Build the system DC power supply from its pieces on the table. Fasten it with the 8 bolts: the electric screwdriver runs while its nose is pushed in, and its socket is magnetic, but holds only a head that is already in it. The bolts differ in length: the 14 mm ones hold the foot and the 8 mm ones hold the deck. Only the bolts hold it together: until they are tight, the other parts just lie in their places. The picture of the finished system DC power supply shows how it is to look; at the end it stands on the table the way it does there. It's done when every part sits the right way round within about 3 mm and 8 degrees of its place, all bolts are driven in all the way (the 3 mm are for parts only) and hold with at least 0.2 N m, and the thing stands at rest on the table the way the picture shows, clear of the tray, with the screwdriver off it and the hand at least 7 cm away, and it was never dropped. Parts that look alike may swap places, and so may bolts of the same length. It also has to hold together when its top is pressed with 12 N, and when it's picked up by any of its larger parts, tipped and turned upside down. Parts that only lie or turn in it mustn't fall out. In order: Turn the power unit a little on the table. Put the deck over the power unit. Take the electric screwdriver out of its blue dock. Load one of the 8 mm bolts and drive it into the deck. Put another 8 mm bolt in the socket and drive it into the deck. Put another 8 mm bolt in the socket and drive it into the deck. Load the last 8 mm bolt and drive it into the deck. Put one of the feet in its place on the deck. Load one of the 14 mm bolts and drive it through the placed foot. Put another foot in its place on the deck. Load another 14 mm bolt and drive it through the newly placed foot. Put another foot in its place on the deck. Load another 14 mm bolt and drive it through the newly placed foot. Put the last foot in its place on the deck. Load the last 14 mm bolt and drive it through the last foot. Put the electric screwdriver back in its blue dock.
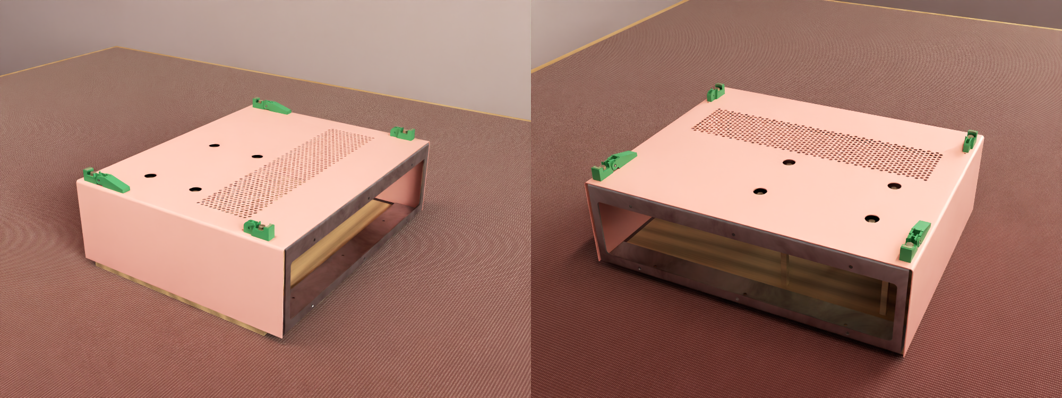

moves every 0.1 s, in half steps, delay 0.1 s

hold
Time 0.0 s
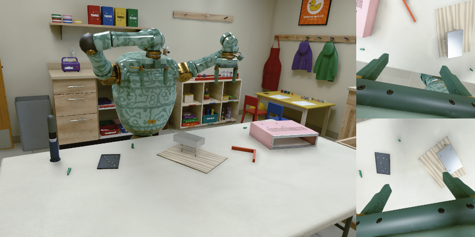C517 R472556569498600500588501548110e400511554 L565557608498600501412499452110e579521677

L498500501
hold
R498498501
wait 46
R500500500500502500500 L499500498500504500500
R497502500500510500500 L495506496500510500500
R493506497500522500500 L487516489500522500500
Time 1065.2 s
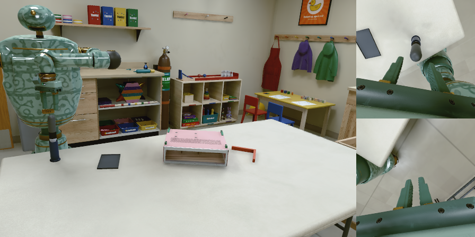C517 R279596496502600501478501402014e212537524 L356583539499600501405499530052e418529576

done
